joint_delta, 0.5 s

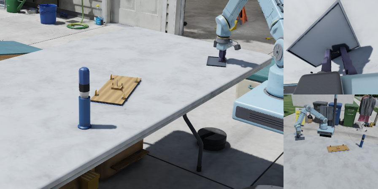R joints 40 49 7 97 -20 40 -39, 506 -310 15, 0 0 -100, 3 -100 0, 23. Torso joints 461. Base. Camera -469 1702 680, 55 -75 -37, -80 -60 4

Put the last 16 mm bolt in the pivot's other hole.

R500500500500500500500477
